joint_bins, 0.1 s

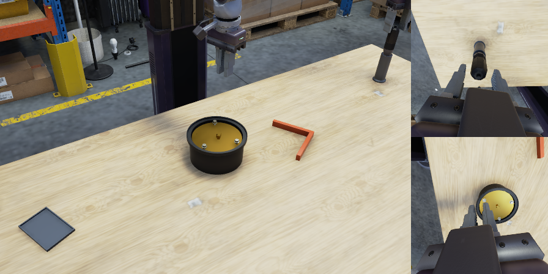R joints -6 30 44 89 1 17 -101, 411 -149 988, -1 0 -100, 96 29 -1, 16. L joints 43 78 -10 72 0 41 -56, 436 545 969, 0 0 -100, -22 -97 0, 54. Torso joints 892. Base. Camera 1212 -706 1517, -67 41 -62, 52 85 0

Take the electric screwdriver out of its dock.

128 128 128 128 128 128 128 42 128 136 129 121 128 126 128 145 128 128 128 128
